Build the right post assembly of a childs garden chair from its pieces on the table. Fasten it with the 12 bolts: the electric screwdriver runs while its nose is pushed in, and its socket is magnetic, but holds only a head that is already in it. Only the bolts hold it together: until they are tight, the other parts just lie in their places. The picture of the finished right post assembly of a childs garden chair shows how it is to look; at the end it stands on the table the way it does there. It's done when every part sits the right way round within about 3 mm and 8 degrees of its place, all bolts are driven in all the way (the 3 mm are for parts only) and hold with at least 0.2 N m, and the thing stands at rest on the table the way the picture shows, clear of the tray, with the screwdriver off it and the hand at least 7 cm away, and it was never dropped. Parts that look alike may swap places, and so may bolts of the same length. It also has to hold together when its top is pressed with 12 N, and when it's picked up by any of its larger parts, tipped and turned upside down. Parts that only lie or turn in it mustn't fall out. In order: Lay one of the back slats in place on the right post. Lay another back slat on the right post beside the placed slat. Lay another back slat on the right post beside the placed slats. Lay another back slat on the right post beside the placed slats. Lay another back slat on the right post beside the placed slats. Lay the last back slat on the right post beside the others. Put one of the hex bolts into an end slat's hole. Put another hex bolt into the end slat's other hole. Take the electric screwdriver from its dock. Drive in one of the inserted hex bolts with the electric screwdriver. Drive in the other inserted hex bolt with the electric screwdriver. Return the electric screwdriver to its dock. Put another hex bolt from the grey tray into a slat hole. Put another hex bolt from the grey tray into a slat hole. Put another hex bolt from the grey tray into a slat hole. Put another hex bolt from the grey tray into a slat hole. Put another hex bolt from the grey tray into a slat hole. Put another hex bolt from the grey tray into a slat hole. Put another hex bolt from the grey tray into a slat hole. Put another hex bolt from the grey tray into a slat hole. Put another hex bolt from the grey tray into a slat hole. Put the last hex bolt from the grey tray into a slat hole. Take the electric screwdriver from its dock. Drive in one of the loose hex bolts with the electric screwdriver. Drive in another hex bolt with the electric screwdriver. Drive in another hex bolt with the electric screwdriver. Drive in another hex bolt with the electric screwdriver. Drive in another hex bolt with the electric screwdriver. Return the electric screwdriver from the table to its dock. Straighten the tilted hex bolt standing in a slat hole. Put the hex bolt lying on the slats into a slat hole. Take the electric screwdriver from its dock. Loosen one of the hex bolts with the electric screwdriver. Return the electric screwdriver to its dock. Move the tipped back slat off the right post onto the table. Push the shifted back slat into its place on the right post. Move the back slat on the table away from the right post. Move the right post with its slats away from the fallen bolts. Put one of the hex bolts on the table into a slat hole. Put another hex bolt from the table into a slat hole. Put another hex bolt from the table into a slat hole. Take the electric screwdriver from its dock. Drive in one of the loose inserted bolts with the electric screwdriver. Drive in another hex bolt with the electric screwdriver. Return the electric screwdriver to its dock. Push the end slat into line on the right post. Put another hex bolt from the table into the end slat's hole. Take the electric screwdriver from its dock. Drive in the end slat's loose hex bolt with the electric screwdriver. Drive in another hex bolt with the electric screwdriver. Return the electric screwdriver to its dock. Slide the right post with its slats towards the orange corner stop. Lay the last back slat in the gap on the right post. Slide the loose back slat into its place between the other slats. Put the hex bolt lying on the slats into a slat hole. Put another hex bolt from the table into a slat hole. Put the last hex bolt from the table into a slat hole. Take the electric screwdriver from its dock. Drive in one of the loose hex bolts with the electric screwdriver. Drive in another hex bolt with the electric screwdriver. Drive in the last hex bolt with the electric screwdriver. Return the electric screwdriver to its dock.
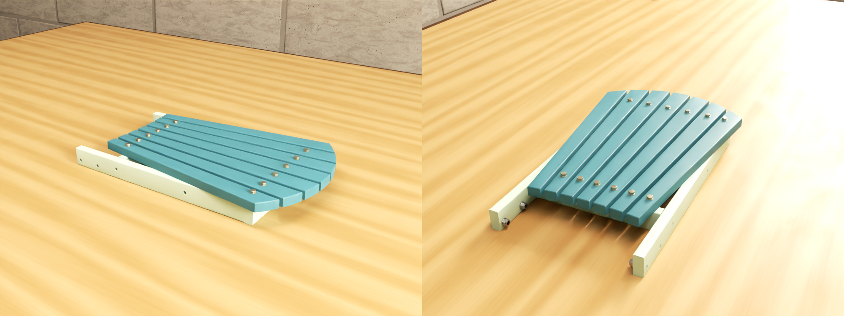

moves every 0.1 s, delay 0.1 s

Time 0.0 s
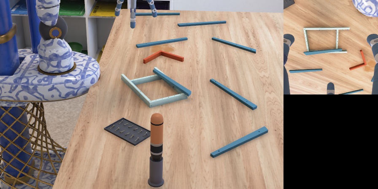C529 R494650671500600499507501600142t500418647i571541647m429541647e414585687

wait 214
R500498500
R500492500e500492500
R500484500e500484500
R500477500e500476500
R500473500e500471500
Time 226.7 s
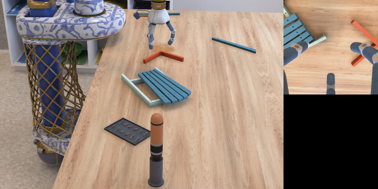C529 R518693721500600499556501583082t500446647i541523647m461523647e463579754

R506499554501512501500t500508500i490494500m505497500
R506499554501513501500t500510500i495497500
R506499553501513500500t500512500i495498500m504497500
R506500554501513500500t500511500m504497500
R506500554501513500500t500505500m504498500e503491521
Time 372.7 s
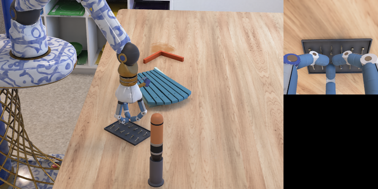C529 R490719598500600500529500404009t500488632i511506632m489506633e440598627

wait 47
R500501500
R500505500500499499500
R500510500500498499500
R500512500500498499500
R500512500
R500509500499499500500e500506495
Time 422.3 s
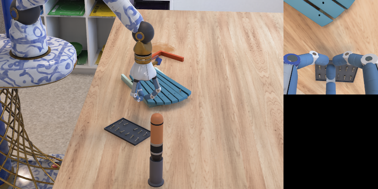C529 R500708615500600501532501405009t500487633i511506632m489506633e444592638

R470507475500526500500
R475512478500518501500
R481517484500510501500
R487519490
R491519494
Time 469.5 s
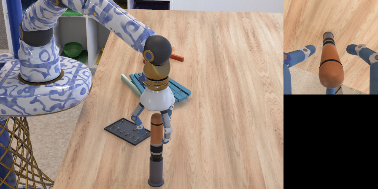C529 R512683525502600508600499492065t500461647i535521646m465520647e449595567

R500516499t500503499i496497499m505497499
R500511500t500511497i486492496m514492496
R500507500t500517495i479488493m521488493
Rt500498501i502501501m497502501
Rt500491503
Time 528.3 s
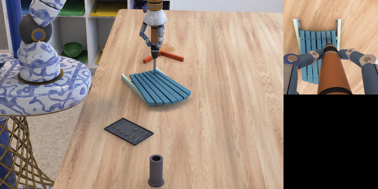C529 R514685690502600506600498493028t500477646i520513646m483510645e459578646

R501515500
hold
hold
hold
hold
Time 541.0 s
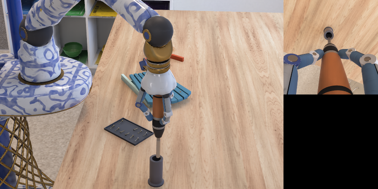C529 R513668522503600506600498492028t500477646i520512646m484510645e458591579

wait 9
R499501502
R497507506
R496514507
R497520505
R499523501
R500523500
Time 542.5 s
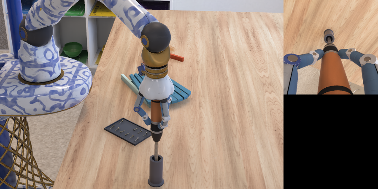C529 R512674524503600506600498492028t500477646i520512646m484510645e458590580

R499520500499500500500
R499517501
R500513500
R500510500
R500506500
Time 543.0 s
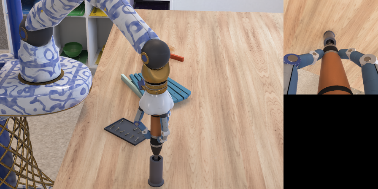C529 R512686524503600505600498493028t500477646i520512646m484510645e460593578

R500502501
hold
hold
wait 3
R500500500
R499502500
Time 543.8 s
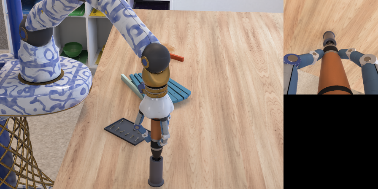C529 R512687524503600505600498493028t500477646i520512646m484510645e460594578

R499503500
R500503500
R500503500
R500503500
R500503500
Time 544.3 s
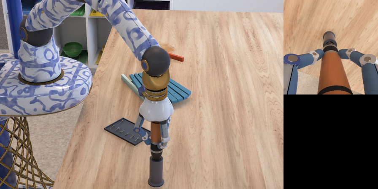C529 R512690524503600505600498492028t500477646i520512646m484510645e461594578

R500502501
R500501500
R500500500
R500500500
R500501500i472483482
hold
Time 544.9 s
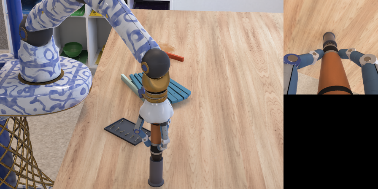C529 R512691524503600506600498493028t500477646i521512646m484510645e461595577

R500498500
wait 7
R500500499t500513495i484490492m514492492
Rt500501500i498499500m502499500
Rt500499500i501500500m499500500
Rt500499500i501501500m499501500
Rt500499499i501501499m498501499
Rt500498499i501501499
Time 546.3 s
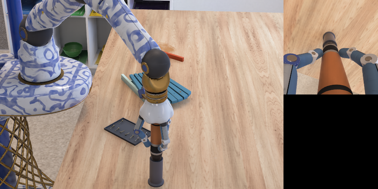C529 R512691524503600505600498492034t500474647i524514647m482512645e461595577

Rt500493499i505503499m492504500
Rt500494500i506503500m491504501
Ri504502501m492504502
hold
Rt500495501i504502501m494503501
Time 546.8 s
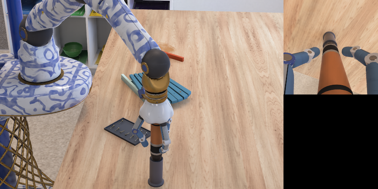C529 R512691524503600505600498492048t500468646i529517647m473516646e461595577

Rt500489500i509505500m490506500
Rt500487500i510506500m489506500
Rt500491500
hold
Rm498501500
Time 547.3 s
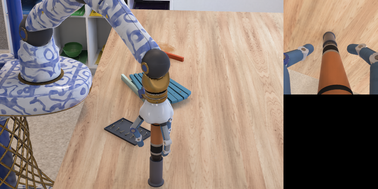C529 R512691524503600505600498493074t500454647i539522647m461522647e461595577

R500496500
R500488501
R499478500
R499470500
R500465500
R501463500
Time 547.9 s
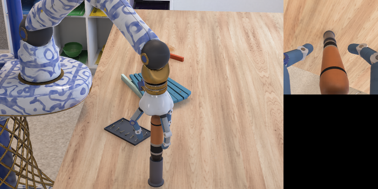C529 R512681524503600505600498493075t500454647i539523647m461523647e459591580

R500464500
R500467500
R500471500
R500475499
R500479499
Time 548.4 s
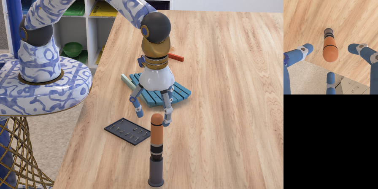C529 R512664524503600505600498493075t500454647i539523647m461523647e456587581

R500482500
R500487500
R500494500
hold
hold
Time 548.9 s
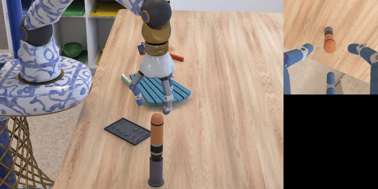C529 R512657524503600505600498492075t500454647i539523647m461523647e456587582

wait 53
Rt500498500i502501500m498501500
Rt500489502i510506502m490505502
Rt500477502i521512502m480512502
Rt500473501i526515500m474515500
Rt500479499i522513498m478513498
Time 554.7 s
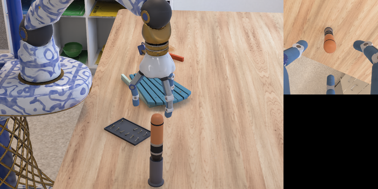C529 R512657524503600505600498493109t500437649i554531649m446531649e456587582

Rt500488498
Rt500492498i505503498
Rt500494498
Rt500497499
Rt500501500
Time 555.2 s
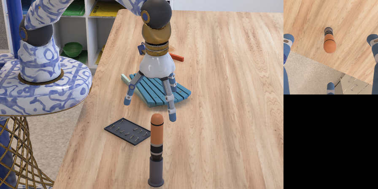C529 R512657524503600505600498493142t500417646i571541647m429541647e456587582

Rt500501500
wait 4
B495505500
B488513500
B480521500
R499498502 B474526500
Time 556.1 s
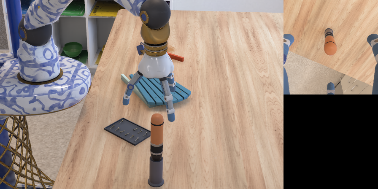C529 R509657528503600505600498493142t500418646i571541646m429541647e452587587

B470530500
B468533500
B469533501
B471530501
B476524500
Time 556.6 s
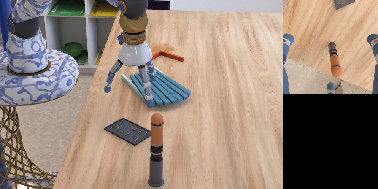C529 R495657545503600505600498493142t500418646i571541646m429541647e438587604

B483518500
B492509500
hold
hold
hold
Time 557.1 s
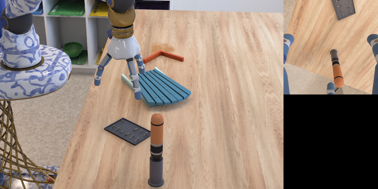C529 R489657552503600505600498493142t500418646i571541646m429541647e433587609

hold
hold
hold
hold
hold
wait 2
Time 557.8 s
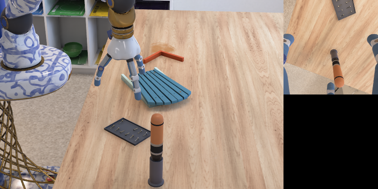C529 R489657551503600505600498493142t500418646i571541646m429541647e434587609

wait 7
R501503503500495500500t500506500i495497500m504498500
R503511508499486500500
R506519513499476499500t500509500i492495500m507496500
R508524517498469499500t500504500i496498500m508495499
R509527518498465499500t500507500i493496500m509495499
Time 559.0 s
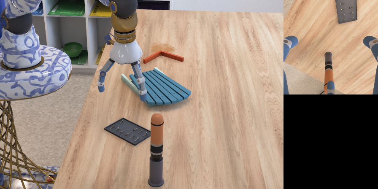C529 R491664556502600505597497523129t500427647i563536647m437536647e433586610

R510528519498464499500t500508500i492495500m509495500
R510529519498464499500t500508500i490494500m510494500
R509529519498464499500t500507500i490494500m505497500
R509529519499463499500t500506500i490494500m506496500
R509529519499463499500t500507500i491495500m509495500
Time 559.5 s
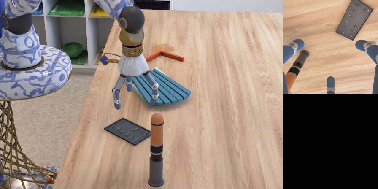C529 R496680566501600503562497578102t500438647i549528647m449530647e435587611

R509528519498464500500t500507500i490494500m510494500
R509528520498464500500t500508500i491495499m510494500
R510528520499464500500t500508500i490494494m510494495
R509528519499464499500t500508500i491495491m510494491
R509529519499464500500t500508500i490494488m511494488
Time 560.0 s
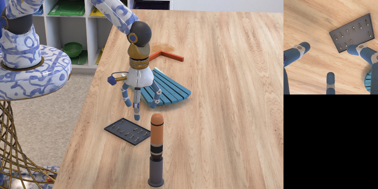C529 R499693576500600501507499600073t500449647i535520643m463521644e437590609

R509529518499464500500t500511494i496498494m509495490
R509530517499468500500t500512490i495497495
R507530515499478500500t500512488i492495498m507496498
R505528514500488500500t500511491i490495498m510494500
R504526511t500508495i491495499m510494500
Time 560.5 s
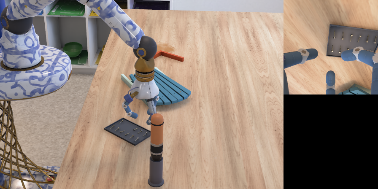C529 R503710586500600500455500589039t500469634i522513633m478513633e443598607

R503522508500499499500t500506499i490494500m511494500
R503518506t500505500i491495500m505497500
R502513504t500505500i495497500m505497500
R501507501t500505499i497498499
Rt500509500
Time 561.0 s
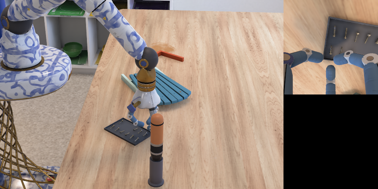C529 R504719588500600500454500589017t500478633i512507633m488507633e447602607

Rt500502499i497498498m502499498
Rt500505497i491495494m508495494
Rt500509494i486492489m514492489
Rt500513492i484491486m516491486
Rt500509495i489494491m512494491
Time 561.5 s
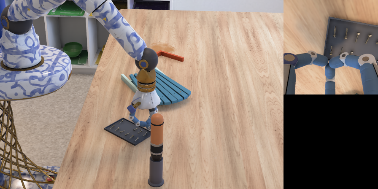C529 R504719588500600500454500589000t500489628i506501628m494500628e447602607

Rt500498505i505506505m495506505
Rt500499505
hold
hold
hold
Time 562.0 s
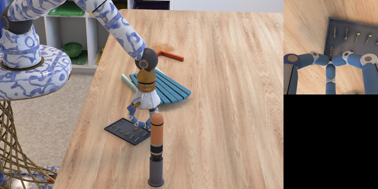C529 R504719588500600500454500589009t500488633i511506633m489506633e447602607

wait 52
R500495500
R500490501
R499495501
R500505500
R500508500
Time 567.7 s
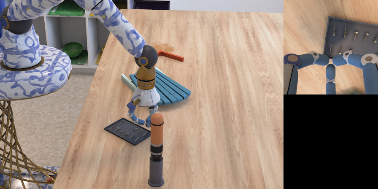C529 R504717589501600500454500589009t500488633i511506633m489506633e446601607

R500504500
hold
hold
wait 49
R500503500499501498500
R499509500498501494500
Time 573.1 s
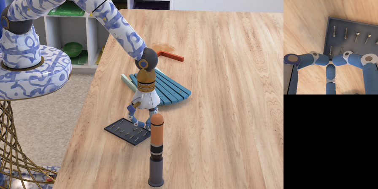C529 R504719588501600500454501589009t500488633i511506633m489506633e446602607

R499512501497501492500
R499512500498500492500
R500510501499500495500
R500508500
R500505500
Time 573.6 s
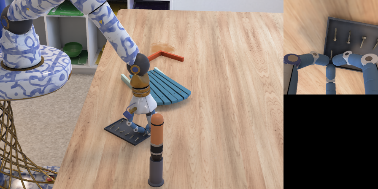C529 R504725588511599497456508589009t500488633i511506633m489506633e446602606

R500502500
hold
hold
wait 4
R500501500
hold
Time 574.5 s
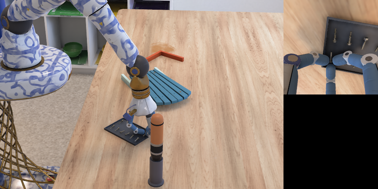C529 R504726588512599497456508589009t500488633i511506633m489506633e446602606

R500501500
R500500500t500499500
hold
hold
hold
